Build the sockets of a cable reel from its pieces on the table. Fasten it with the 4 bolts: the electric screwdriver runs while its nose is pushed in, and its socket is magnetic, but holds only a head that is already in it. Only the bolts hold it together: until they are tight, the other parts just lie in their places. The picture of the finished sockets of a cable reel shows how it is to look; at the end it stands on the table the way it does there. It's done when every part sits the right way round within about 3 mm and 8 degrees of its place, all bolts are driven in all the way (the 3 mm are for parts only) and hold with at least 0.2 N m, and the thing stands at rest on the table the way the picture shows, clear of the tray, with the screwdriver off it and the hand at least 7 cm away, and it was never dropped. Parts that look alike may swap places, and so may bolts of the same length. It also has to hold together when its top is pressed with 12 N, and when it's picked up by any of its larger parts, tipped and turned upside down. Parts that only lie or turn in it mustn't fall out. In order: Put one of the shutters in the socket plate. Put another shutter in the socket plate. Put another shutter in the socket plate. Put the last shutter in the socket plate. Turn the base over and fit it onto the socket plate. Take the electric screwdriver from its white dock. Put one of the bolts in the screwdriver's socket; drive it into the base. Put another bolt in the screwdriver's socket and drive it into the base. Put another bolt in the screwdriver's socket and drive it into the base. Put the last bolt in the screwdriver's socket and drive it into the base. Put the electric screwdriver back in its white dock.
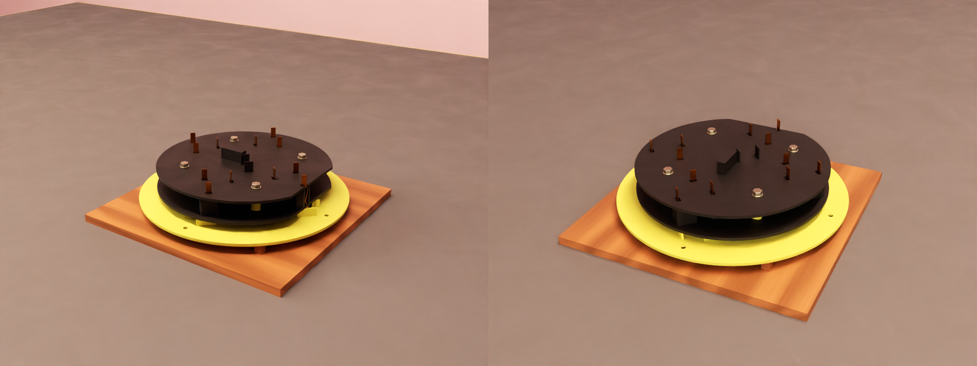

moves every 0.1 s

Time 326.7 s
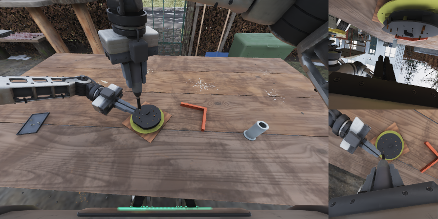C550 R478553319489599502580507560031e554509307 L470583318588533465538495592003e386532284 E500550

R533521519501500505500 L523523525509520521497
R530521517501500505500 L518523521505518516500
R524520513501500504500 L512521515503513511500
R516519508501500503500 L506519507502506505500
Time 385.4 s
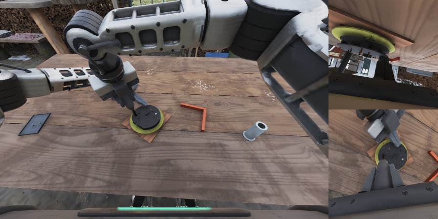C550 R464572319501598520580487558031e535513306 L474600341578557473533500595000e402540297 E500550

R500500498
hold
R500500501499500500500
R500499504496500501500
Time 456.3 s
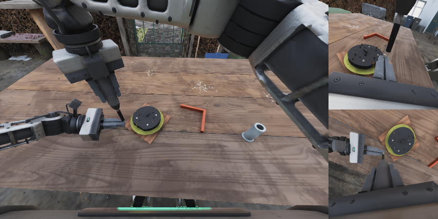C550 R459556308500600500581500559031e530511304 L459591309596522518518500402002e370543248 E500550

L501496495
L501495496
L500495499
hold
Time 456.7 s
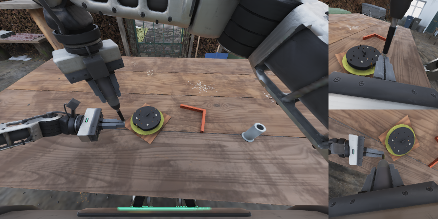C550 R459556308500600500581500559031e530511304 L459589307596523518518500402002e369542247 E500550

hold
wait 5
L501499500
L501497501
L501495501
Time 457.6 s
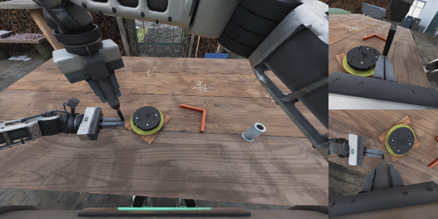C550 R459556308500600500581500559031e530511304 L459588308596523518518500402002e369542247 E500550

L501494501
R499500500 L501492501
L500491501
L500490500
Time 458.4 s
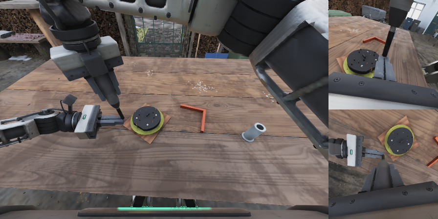C550 R459554308501600500581499559031e529510303 L459585308597519518518500402002e369541246 E500550

L503496500503501487500
L503496500503501485500
L504496500502500487500
L503497501502500491500
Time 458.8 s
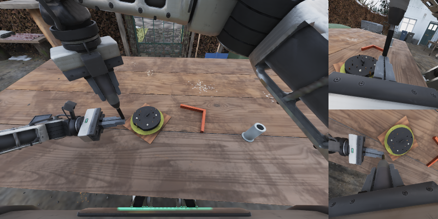C550 R459555308502600500581498559031e529510303 L460585308598502518518500402001e370546248 E500550

L502501500
L502506500
L502504499500500499500
hold
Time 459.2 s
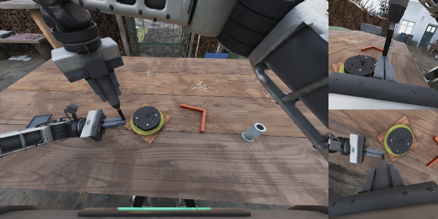C550 R459555308502600500581498559031e529510303 L460587308598499518518500402001e371548249 E500550

hold
L501500500
hold
hold
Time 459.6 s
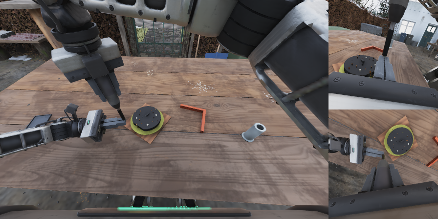C550 R459555308502600500581498559031e529510303 L460587308598499518518500402001e371548249 E500550

hold
L500505501
L499510502
L498510502
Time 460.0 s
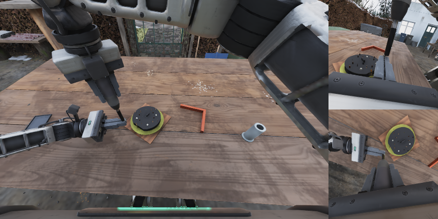C550 R459556308500600500581500559031e530511303 L460589309598499518518500402001e371549250 E500550

hold
hold
hold
hold
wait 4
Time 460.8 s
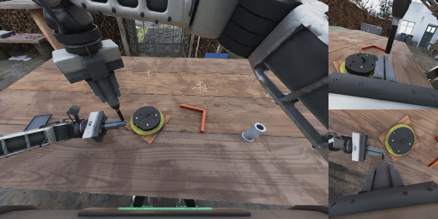C550 R459556308500600500581500559031e530511304 L460590309598499518518500402002e372550250 E500550

hold
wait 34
L500499499501500496500
L499497497503500491500e502506504
L499496497503500492500
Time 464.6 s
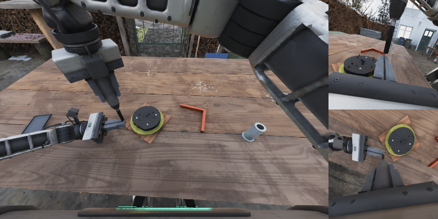C550 R459555308500600500581500559031e530510304 L459589308598491518518501402002e372551251 E500550

L500495499
L500497500500500499500
L500499500
hold
hold
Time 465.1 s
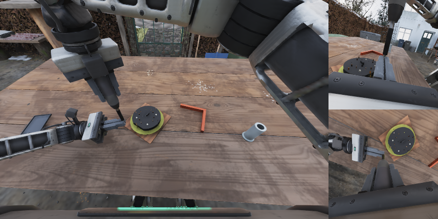C550 R459555308500600500581500559031e530511303 L460587308598489518518502402002e372551251 E500550

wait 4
L500499500
L501497500
L501496500
L500494500
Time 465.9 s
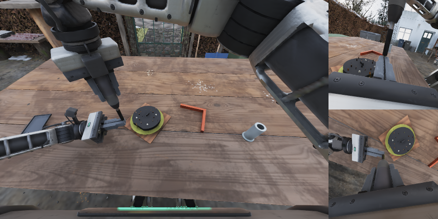C550 R459555308501600500581500559031e530510303 L460587308598489518518501402002e372551251 E500550

L500492500
L501490500
L501490500
L501492500
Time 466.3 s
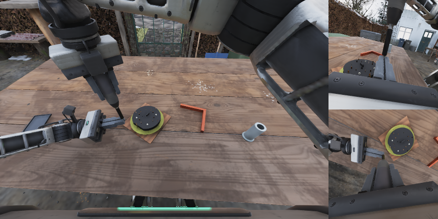C550 R459554308500600500581500559031e530510303 L460584308598490518518502402002e371549250 E500550

hold
L501496500500500501500
L501496500499500504500
L501497500498500505500
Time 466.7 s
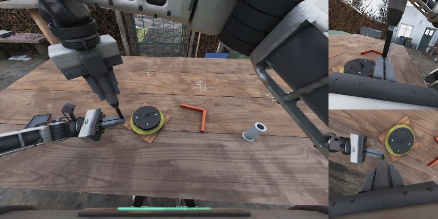C550 R459554308501600500581500559031e530510303 L460584308598496518518501402002e371547249 E500550

L500497500498500504505
L500497500499500503500
L501499500499500502500
L501504500
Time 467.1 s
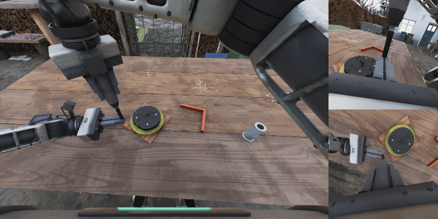C550 R459554308500600500581500559031e530510303 L460584308598501518518500402003e370545248 E500550

L501507500
L500505500
hold
hold
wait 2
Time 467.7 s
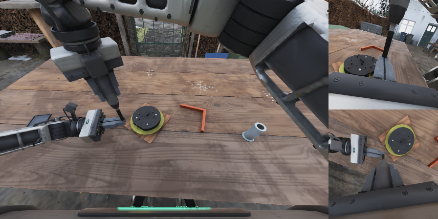C550 R459555308500600500581500559031e530510303 L460586308598501518518499402002e370547249 E500550

hold
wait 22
L500499500500500500515
L500499500500500500510
hold
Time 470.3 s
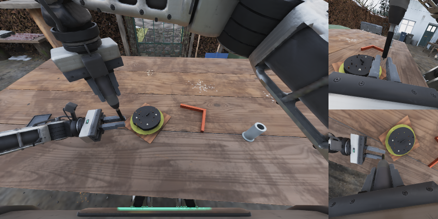C550 R459555308500600500581500559031e530511303 L460586308598501518518499402012e370546249 E500550

hold
R500498501 L500501499
R503494505500500501500 L500504500
R507492511499500502500 L500506501
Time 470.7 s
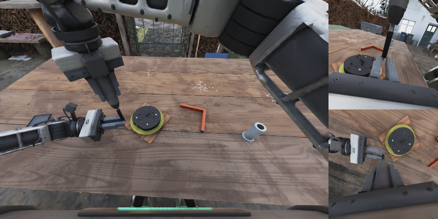C550 R459555308500600500581500559031e530510304 L460586308598501518518499402012e371547249 E500550

R515500524498500504500 L502508507499500504500
R522511536498500506500 L504509514498500510497
R526517541497500506500 L505513524498500516497
R526518541497500506500 L505517529497500520497
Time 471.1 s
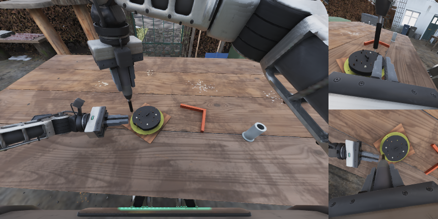C550 R468558323492600495580509559031e541515307 L461591314597515518518500402008e372547253 E500550

R524518539497500506500 L504519527497499519500
R523518536497500506500 L502519522498499515500
R519518528498500505500 L501517513499500509500
R513518518499500503500 L500514505
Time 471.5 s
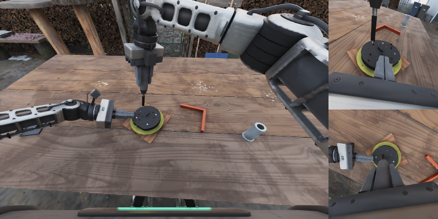C550 R477567338483598491579519558031e549523309 L463599324591537517518500402000e374547261 E500550

R506517509 L499508500
R501514503500500501500
R500508500
hold
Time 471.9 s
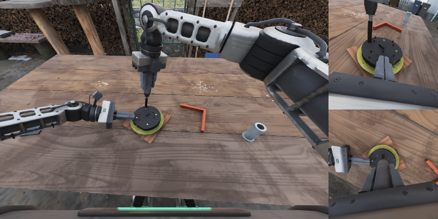C550 R479573341482598490579520558031e551527310 L462601324591537517518500402000e375548262 E500550

hold
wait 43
L500501500
R500501500 L500503501
L501504501
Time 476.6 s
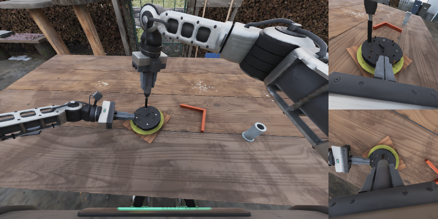C550 R479573341482598490579520558031e551527310 L462602324591537517518500402000e375549262 E500550

R500501501 L501504501
R500501501 L500504500
hold
R500500500 L499504500499499501500
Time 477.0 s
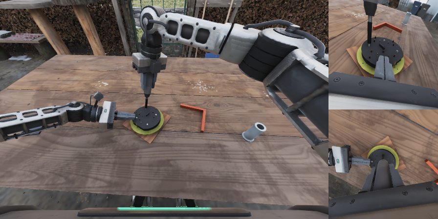C550 R479574341482598490579520558031e551527310 L463602324592536517518501402000e375549263 E500550

R501500500
R502500501
hold
R500499500501500498500
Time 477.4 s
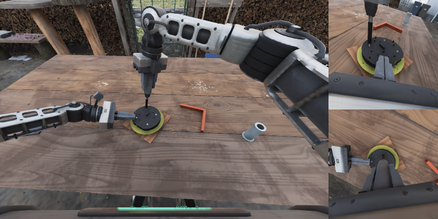C550 R479574341481598490578521558031e551527310 L463602324592536517519500402000e375549263 E500550

R497499499502500495500
R494499498503500493500
R493499497504500492500
R492499496505500491500
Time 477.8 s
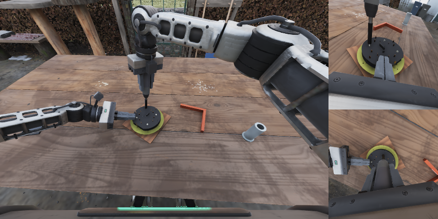C550 R477574340490599494580512559031e546525310 L463602324592536517519500402000e375549263 E500550

R492499496504500491500
R493499497503500493500
R495500497502500495500
R497500498502500497500
